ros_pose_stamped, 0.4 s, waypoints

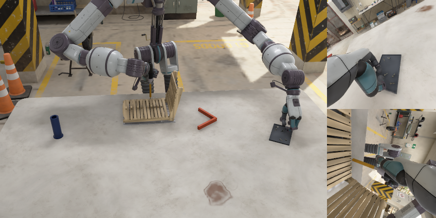R 299 -137 167, 7 90 -44, -99 1 -14, 0, tips 85 117 98, 31 59 101, 7 49 87. L 823 301 23, -9 -8 -99, -96 26 7, 2, tips 24 -42 133, 27 -74 135, 8 -54 93. Base. Camera 1711 -815 966, -75 37 -54, 44 90 0
right_pose: {position: {x: 0.2986, y: -0.1370, z: 0.1673}, orientation: {x: -0.621, y: 0.578, z: 0.328, w: 0.415}}
right_gripper: {position: 0.0000}
right_thumb: {thumb_x: 0.0854, thumb_y: 0.1170, thumb_z: 0.0975}
right_index: {index_x: 0.0313, index_y: 0.0587, index_z: 0.1007}
right_middle: {middle_x: 0.0068, middle_y: 0.0489, middle_z: 0.0867}
left_pose: {position: {x: 0.8234, y: 0.3012, z: 0.0234}, orientation: {x: 0.609, y: -0.791, z: 0.004, w: 0.061}}
left_gripper: {position: 0.0019}
left_thumb: {thumb_x: 0.0239, thumb_y: -0.0421, thumb_z: 0.1331}
left_index: {index_x: 0.0267, index_y: -0.0745, index_z: 0.1352}
left_middle: {middle_x: 0.0084, middle_y: -0.0545, middle_z: 0.0931}
base: {forward: 0.0000, left: 0.0000, turn_left: 0.000}

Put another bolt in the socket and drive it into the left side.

right_pose: {position: {x: 0.2988, y: -0.1383, z: 0.1714}, orientation: {x: -0.620, y: 0.578, z: 0.329, w: 0.417}}
right_thumb: {thumb_x: 0.0833, thumb_y: 0.1176, thumb_z: 0.0983}
right_index: {index_x: 0.0315, index_y: 0.0581, index_z: 0.0968}
right_middle: {middle_x: 0.0074, middle_y: 0.0511, middle_z: 0.0809}
left_pose: {position: {x: 0.8237, y: 0.3010, z: 0.0236}, orientation: {x: 0.610, y: -0.790, z: 0.005, w: 0.061}}
left_thumb: {thumb_x: 0.0240, thumb_y: -0.0420, thumb_z: 0.1331}
left_index: {index_x: 0.0266, index_y: -0.0746, index_z: 0.1352}
left_middle: {middle_x: 0.0081, middle_y: -0.0545, middle_z: 0.0925}
base: {forward: 0.0001, left: 0.0000, turn_left: 0.000}
